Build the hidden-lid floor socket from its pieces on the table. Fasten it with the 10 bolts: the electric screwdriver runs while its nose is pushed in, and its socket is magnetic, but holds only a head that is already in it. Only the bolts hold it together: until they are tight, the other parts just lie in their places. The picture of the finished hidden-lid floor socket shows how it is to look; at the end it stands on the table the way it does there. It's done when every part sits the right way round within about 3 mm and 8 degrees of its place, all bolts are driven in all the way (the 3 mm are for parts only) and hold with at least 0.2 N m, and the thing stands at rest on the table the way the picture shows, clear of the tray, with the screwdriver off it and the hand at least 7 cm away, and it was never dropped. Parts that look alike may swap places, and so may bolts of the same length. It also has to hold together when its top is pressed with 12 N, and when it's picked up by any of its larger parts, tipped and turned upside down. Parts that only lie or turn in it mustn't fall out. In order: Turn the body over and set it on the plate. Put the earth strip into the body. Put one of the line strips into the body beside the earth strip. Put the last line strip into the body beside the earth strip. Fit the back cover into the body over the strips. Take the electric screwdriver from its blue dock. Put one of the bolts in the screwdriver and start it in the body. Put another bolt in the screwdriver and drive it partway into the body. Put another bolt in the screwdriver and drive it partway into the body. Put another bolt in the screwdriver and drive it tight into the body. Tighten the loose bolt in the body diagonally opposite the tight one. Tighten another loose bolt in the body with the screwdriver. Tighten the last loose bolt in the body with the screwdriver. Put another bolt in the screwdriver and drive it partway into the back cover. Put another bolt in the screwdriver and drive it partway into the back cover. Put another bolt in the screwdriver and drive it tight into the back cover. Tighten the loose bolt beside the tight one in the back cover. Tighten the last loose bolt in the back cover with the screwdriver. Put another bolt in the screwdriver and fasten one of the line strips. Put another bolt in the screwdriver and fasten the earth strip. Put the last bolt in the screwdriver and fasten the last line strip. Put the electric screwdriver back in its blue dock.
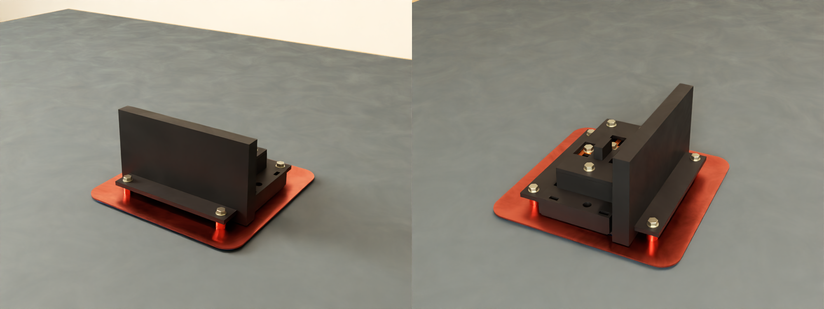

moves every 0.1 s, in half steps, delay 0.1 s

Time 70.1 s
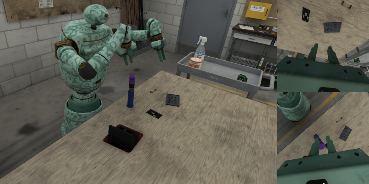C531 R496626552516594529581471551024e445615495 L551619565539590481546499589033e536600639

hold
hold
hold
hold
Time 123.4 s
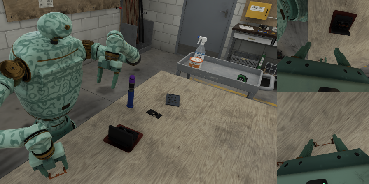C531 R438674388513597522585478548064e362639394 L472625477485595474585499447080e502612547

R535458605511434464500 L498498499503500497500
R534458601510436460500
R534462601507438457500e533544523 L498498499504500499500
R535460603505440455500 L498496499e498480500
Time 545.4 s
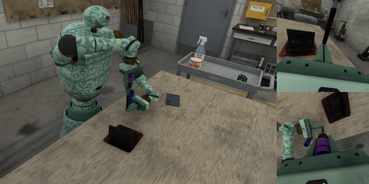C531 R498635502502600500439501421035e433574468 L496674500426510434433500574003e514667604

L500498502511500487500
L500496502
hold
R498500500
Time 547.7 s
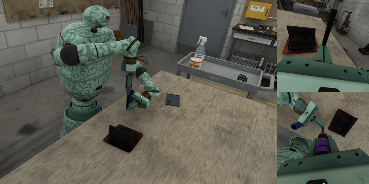C531 R497635501501600501526501403035e436584464 L497674500428523435433500574003e519664605

R496498501500468502500
hold
R498498500
hold
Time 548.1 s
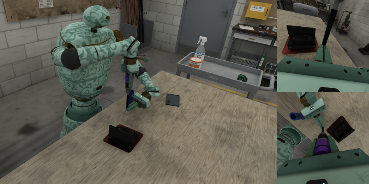C531 R496635500501600501551501414035e436587463 L497674501428523435433500574003e519664605

hold
hold
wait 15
L500500500500498500514
hold
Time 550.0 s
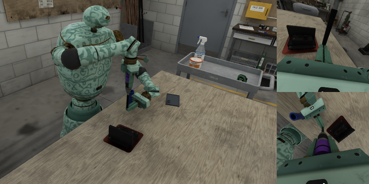C531 R497635500500600501550501414035e436587463 L497674500428523435433500574003e519664605

L499500502500500500500
hold
L501498504
R499496502 L506496509
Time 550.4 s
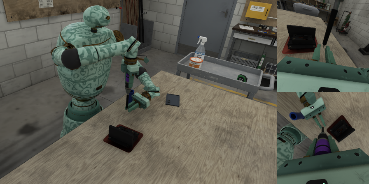C531 R496635500499600501550501414035e437587464 L497674501428523435433500574017e518664606

R499494502 L517494516497502497500
R499490502 L525494525496502491500
R500488500 L533496531491506482500
R500488498 L539500538483512467500
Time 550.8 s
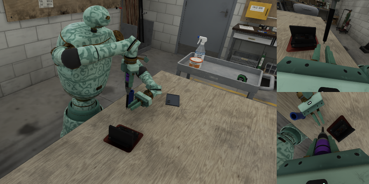C531 R496634500499600501550501414035e437586464 L501674504428524435434503575017e520663608

R499488494 L541504539475516453497
R498488490 L543508538470522442507
R496490485 L542510537469526436500
R497494480 L542512537469530436500
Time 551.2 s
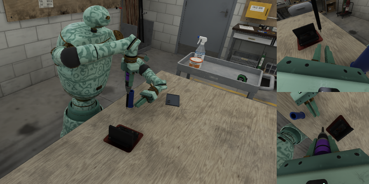C531 R496632499500600501550501414035e436585464 L511676513432540439454542578014e525661613

R497496474 L543512540471534435500
R496498470 L543512540473538437500
R493500467 L543512540474542439500
R494504462 L543510540474544441500e508490508
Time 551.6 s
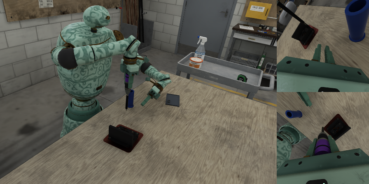C531 R496632492500600501550501414035e434586462 L522679521440558445502570572014e528658617

R495506458 L543510540477546442500
R493506456 L542512541479550443500
R493506456 L543510540480552445500
R495506458 L543510540483554449500
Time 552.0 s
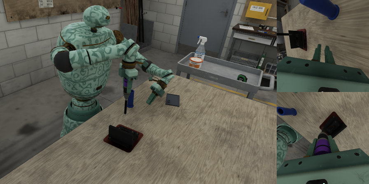C531 R495634483500600501550501414035e430589460 L533682530451573453555568548014e530655619

R496506460 L543510540485558450500
R494506460500500498500 L546510542488560452500
R494506460 L546508544490562453500
R494508460 L546508544492564454500
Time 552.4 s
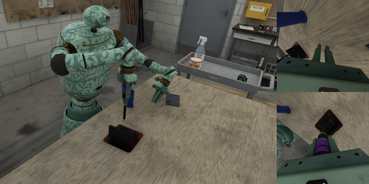C531 R494636474500600501550501414035e427592458 L544684538462585464589544509014e532652621

R494510462 L544508542493566456500e504496501
R495512466 L546508542496568460500
R497512472 L544506542499568463500
R496512478 L544506544501570465500
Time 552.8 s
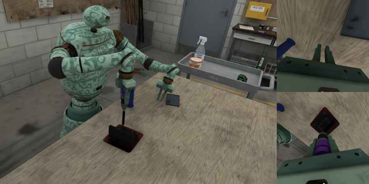C531 R493639467500600501550501414035e424595456 L552685545473593474593518467014e534651622

R496512485 L544506544504572466500
R497512488 L546506544508572467500e500502502
R498510492 L544504542509568471500
R499508496 L541504537510564477500
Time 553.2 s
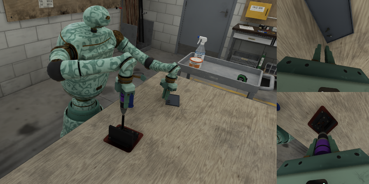C531 R493643462500600501550501414035e424598455 L563686555489599490559498419014e534650623

R498504500 L532504529510552483500
R499502502 L519502518507534488500
R499500502 L511500510504518493500
L505500505503510497500
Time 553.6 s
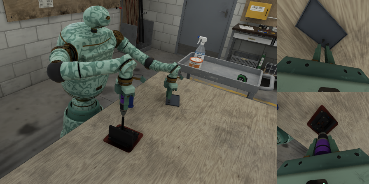C531 R493644462500600501550501414035e423599455 L568687560498600498531498405014e534650624

L503500503
L501500504500502498500
hold
hold
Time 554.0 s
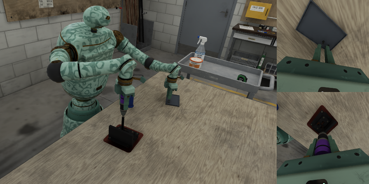C531 R493644462500600501550501414035e423599455 L569687561500600499526499403014e534650624

hold
hold
hold
hold
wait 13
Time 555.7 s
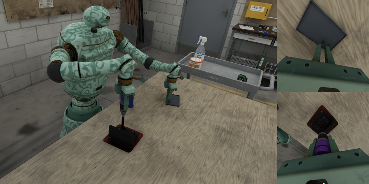C531 R493644462500600501550501414035e423599455 L569687561500600499526499403014e534650624

hold
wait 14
R498500500
R498502500
R499504502
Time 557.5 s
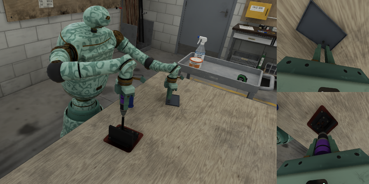C531 R493645462500600501550501414035e423599455 L569687561500600499526499403014e534650624

R499506502
R499506502
R497506503
hold
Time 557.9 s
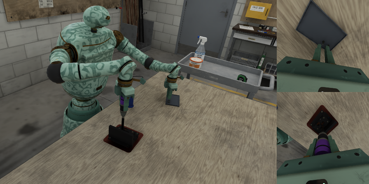C531 R493646462500600501550501414035e423600455 L569687561500600499526499403014e534650624

R498500500
hold
hold
hold
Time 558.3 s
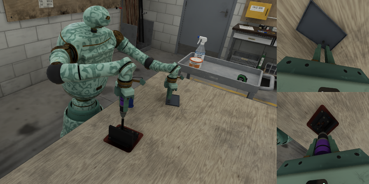C531 R493648462500600501550501414035e423601455 L569687561500600499526499403014e534650624

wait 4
R500502500
R500508500
R499512502
R499512502
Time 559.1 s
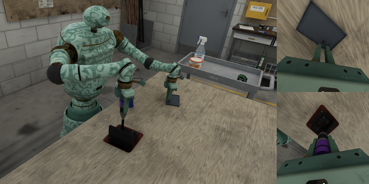C531 R493649462500600501550501414035e423601455 L569687561500600499526499403014e534650624

R498514500
R498510500502500501500
R498510500
hold
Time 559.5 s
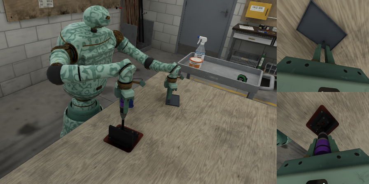C531 R493650462501600501550500414035e423602455 L569687561500600499526499403014e534650624

R498512500
hold
R498512500
hold
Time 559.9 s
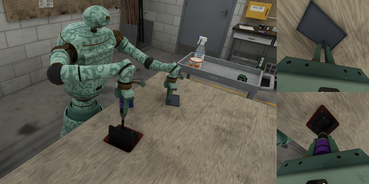C531 R493650462501600501550501414035e423602455 L569687561500600499526499403014e534650624

hold
R498512500
hold
R498512500
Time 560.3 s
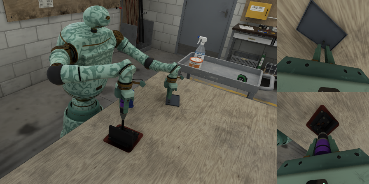C531 R493650462501600501550501414035e423602455 L569687561500600499526499403014e534651624

hold
R498512499
hold
R498512500
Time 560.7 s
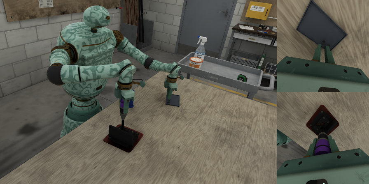C531 R493650462501600501550501414035e423602455 L569687561500600499526499403014e534650624

R498514500
hold
hold
hold
